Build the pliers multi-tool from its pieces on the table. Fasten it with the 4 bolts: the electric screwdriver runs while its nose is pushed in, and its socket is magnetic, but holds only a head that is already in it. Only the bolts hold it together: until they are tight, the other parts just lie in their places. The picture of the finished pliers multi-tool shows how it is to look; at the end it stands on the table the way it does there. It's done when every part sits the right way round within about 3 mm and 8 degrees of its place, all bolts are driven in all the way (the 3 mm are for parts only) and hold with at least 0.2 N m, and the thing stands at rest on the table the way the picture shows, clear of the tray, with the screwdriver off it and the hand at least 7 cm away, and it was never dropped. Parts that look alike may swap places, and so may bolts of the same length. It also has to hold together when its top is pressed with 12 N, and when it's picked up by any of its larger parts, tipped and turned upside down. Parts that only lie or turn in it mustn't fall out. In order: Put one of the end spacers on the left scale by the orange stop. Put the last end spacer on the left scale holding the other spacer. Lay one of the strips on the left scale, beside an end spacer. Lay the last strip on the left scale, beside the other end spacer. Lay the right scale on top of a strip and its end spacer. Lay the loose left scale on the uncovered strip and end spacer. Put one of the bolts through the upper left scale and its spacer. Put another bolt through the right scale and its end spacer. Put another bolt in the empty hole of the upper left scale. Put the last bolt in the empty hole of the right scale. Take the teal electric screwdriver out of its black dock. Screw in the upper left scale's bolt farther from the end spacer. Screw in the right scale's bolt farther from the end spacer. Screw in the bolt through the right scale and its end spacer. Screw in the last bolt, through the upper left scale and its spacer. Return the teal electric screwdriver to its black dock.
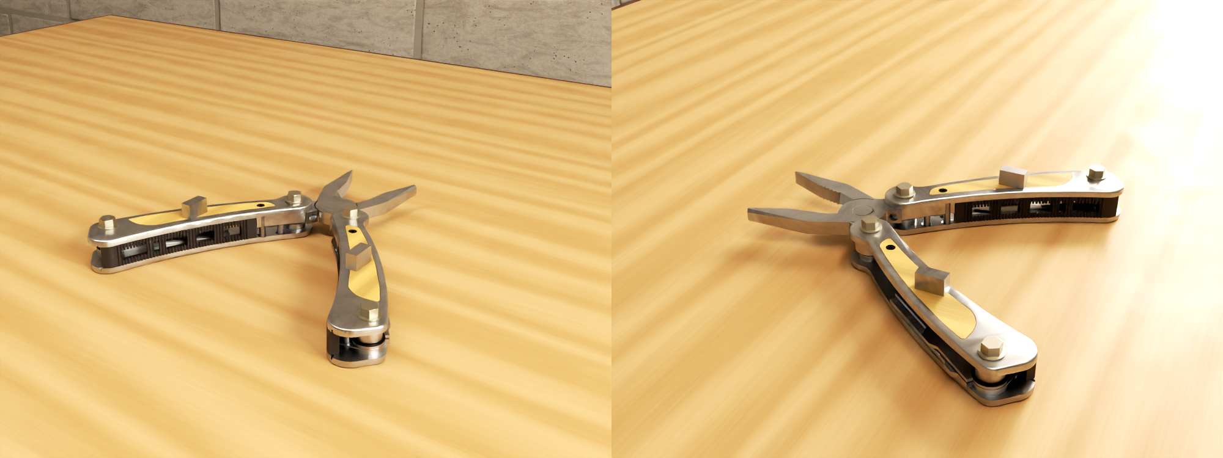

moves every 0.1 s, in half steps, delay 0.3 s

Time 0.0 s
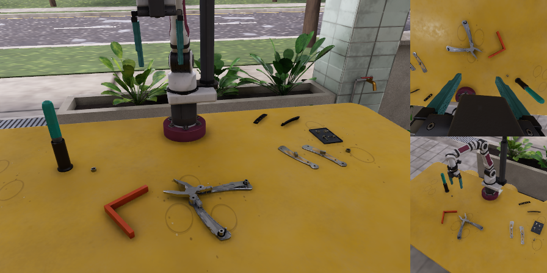C529 R475545421501600501402501483080

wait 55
R500500500500500500470
R496506501500504500500
R487516504500512500500
R476532510500522502500
R464550515498534502500
R451564519498544502500
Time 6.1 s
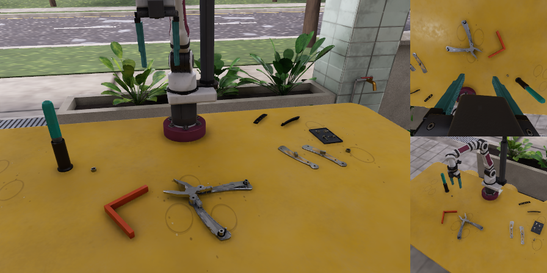C529 R473547421501600501401501486050

R442572523498552502500
R438578525499556504500
R435582522499558504500
R431584519497556504500
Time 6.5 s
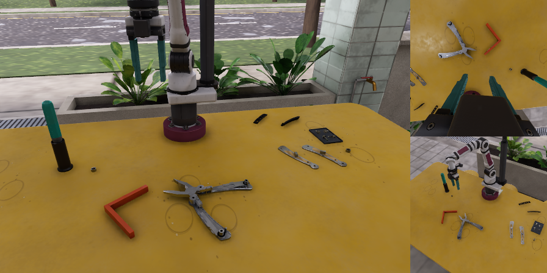C529 R464560425501600499401501517050

R429582519497558504500
R431580517499558504500
R436580516499558504500
R438580516497556506500
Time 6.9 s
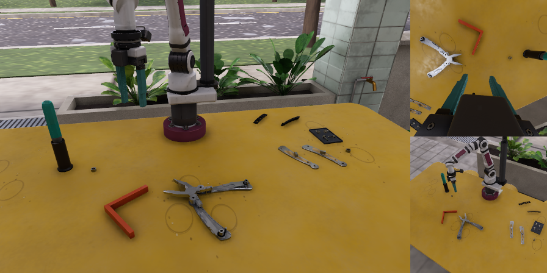C529 R450577429499600499417500555050

R435582520497556506500
R435584522497556504500
R431584521499558504500
R431582521499558506500
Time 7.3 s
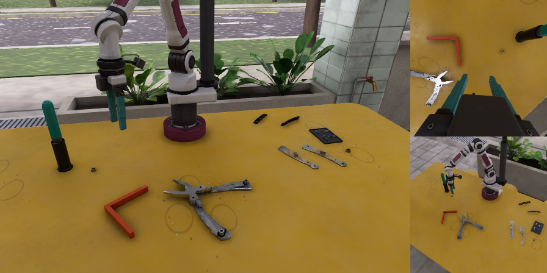C529 R436595432497600499446499584050

R433578521497556506500
R437574522497554506500
R441572521499552506500
R448566518499546504500
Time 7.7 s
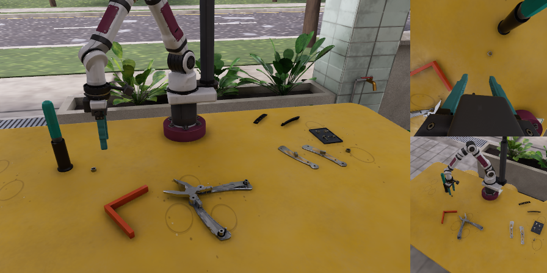C529 R421612437495600500486499599050

R455556514497538504500
R466542508497528504500
R477530504499520504500
R485516501
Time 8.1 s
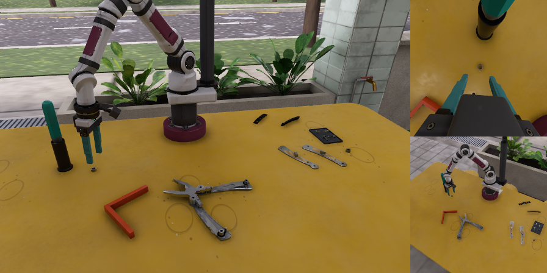C529 R410626441494600501520500598050

R494506499500504502500
hold
hold
hold
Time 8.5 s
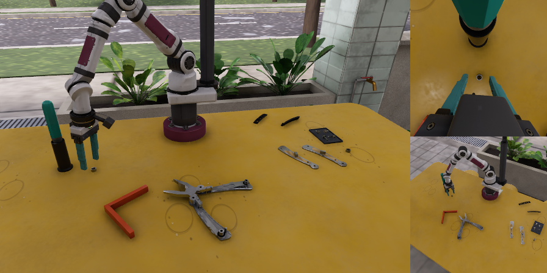C529 R407630442493600502529501596050

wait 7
R500500502502500502492
R500502502503500507500
R500504500505500517500
R502506500509500526500
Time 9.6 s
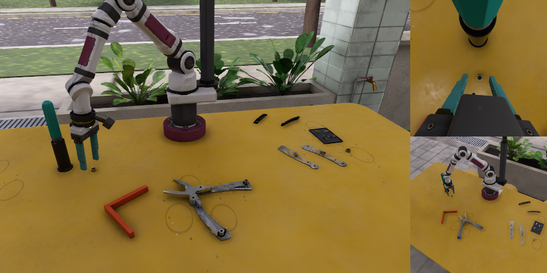C529 R407630442492600502529501596050

R502506500510500533492
R502508500509500536500
R502508500510500534492
R500508500508500530500
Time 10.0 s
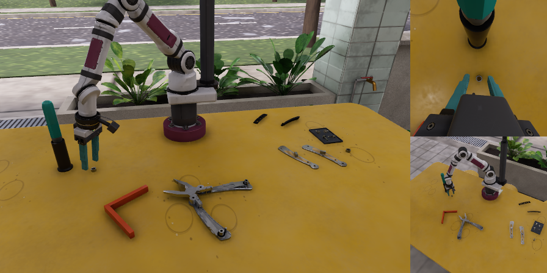C529 R407631442478597507529500596035

R500510500506500524500
R500514500503500515500
R500514500
R500510500
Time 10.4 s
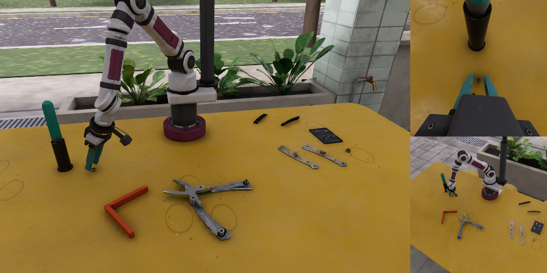C529 R407633443457589513529500596026

R500506500
hold
hold
R500500500500500500492
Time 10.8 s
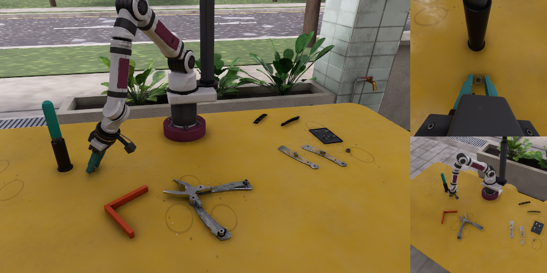C529 R407636443453587514529501596026

hold
hold
R500500500500500500492
hold
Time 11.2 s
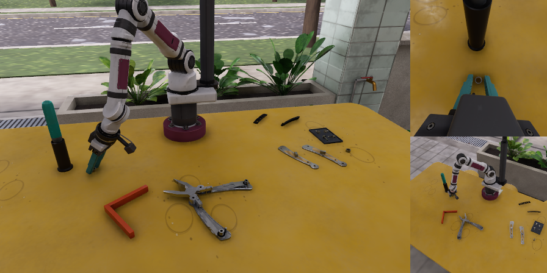C529 R407636443453587514529501596018

hold
hold
R500500500500500500494
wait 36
R500496500
R500490500
R505480495500498498500
R513470488500498492500
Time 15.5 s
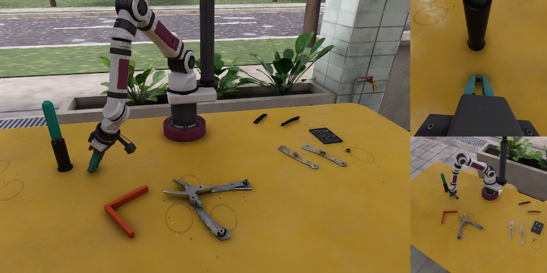C529 R407636443453587514529501596015

R527462479497498483500
R541462467497496475500
R555466458496494469500
R569472448495494462500
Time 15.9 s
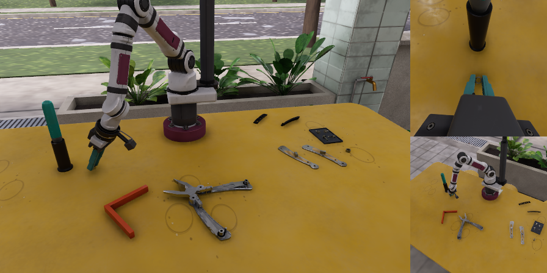C529 R409631441456589513528500596015

R579480440492494456500
R587488431491492451500
R591492428490492447500
R594498427490490447500
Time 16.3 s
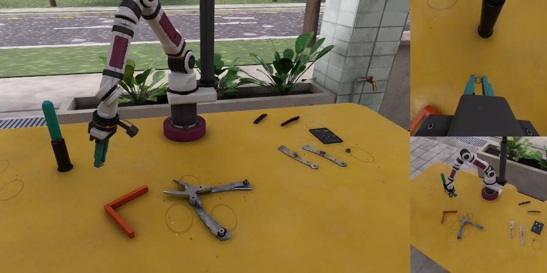C529 R422624431477597509524497597015

R592502424490490447500
R595502423490492445500
R592504424490492447500
R590514426490492449500
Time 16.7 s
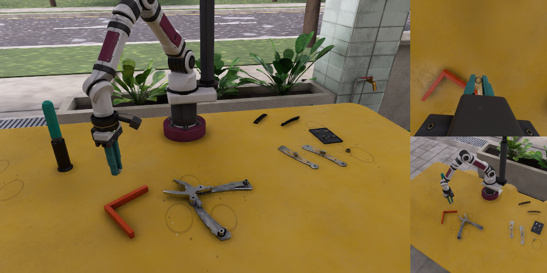C529 R441623416511599503516496599015

R587526431489494451500
R582536437491494453500
R570540446492496460500
R551540459493498472500
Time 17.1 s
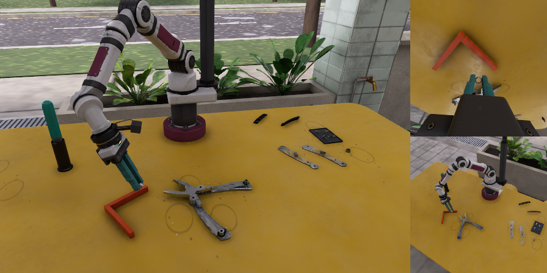C529 R460625401546589499508497600015

R532534474495498483500
R514526489498500491500
R505516497
R500510500
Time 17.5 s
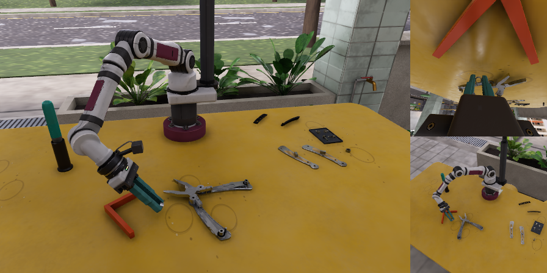C529 R473632391566575498504500600015

R500506500500500500514
R500502500500500500507
hold
hold
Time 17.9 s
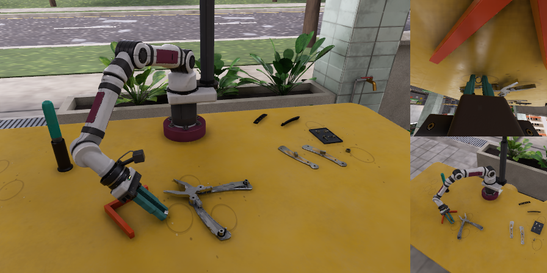C529 R474635390568573497504500600015

hold
hold
hold
hold
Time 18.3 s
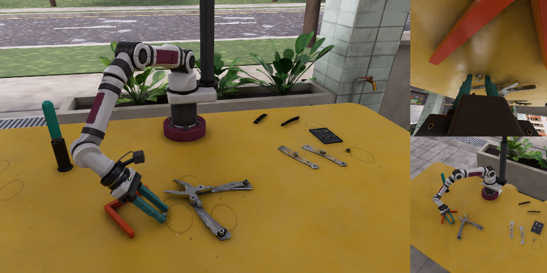C529 R474635390568573497504500600029

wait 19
R500500500501500506500
R500500502499498516500
R502500502501498529500
R502500502501498539500
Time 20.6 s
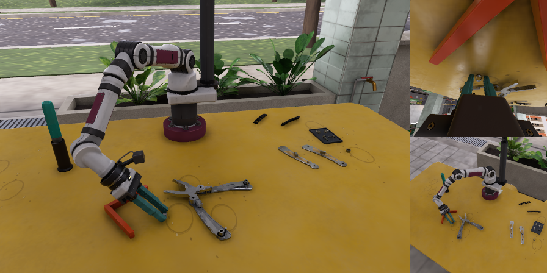C529 R474635390567574497504500600022

R500500502501496545500
R500500500501496547500
R498500500501496549500
R498500500501496549500
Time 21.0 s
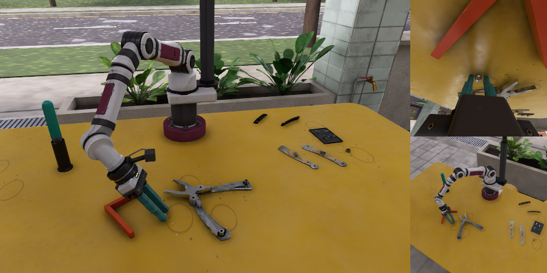C529 R474636390549587498503501600022

R498498500501496549500
R500498500501498549500
R500500502498498551500
R498500502498496551500
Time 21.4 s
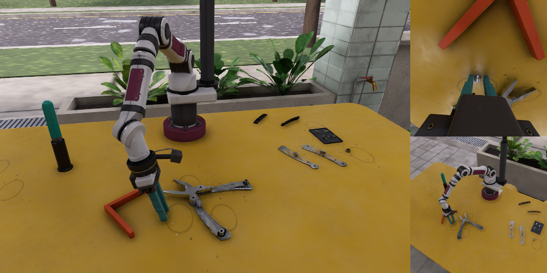C529 R474636390517599500500500600022

R498500502499496549500
R500500500498498551500
R500500502498498551500
R500500502496498550500
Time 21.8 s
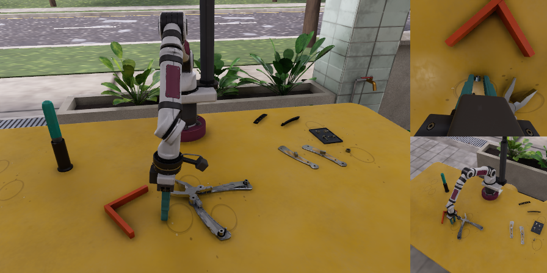C529 R473636391481598499497500600022

R498498500497496548500
R498498500497496544500
R498498500497498534500
R500498498498498522492
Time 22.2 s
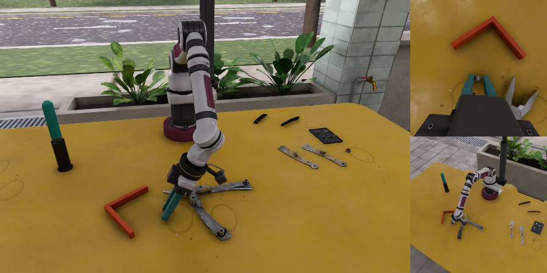C529 R473636391448585497495501600022

R500498500498500512500
R500500502499500504500
R500500500500500500493
hold
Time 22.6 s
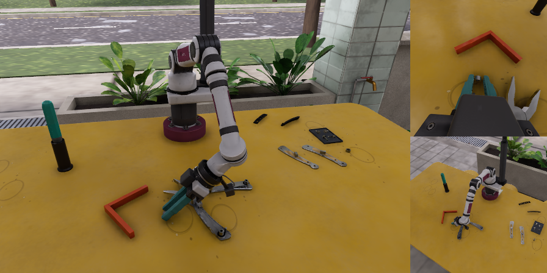C529 R473635391431572495493501600017

hold
hold
hold
hold
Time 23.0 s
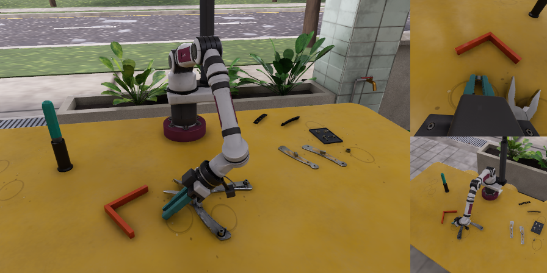C529 R473635391430572495494501600015

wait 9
R500498500
R500492500
R505484497501500494500
R509478496503500486500
R514474491503502474500
R519474487503502464500
R526476483503502454500
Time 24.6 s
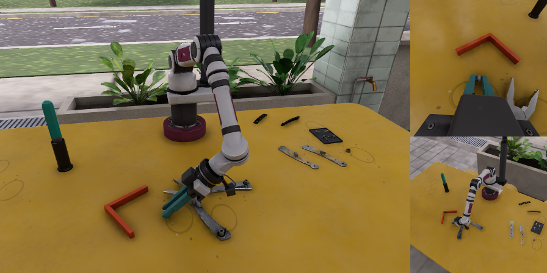C529 R474633390433574495494501600015

R530478481504502450500
R537478477504502448500
R543480476502504447500
R546482474503504445500
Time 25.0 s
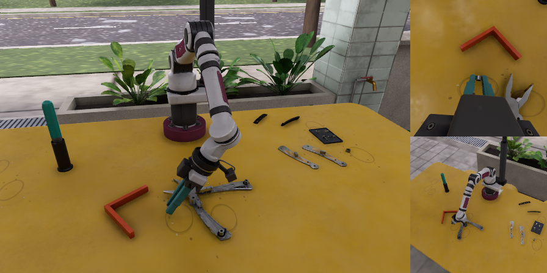C529 R478628388455589497495500600015

R546488474503502445500
R550498473501502445500
R554506476500504447500
R551512477501504445500
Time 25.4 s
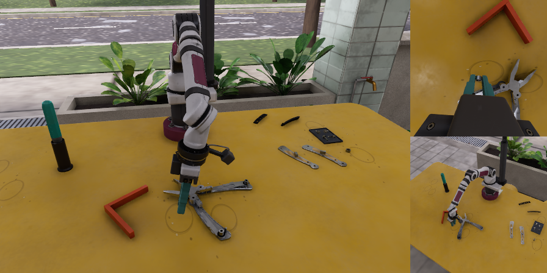C529 R487623382491600500497500600015

R547516481501502445500
R544516482501502445500
R542514484501502445500
R537512487500502449500
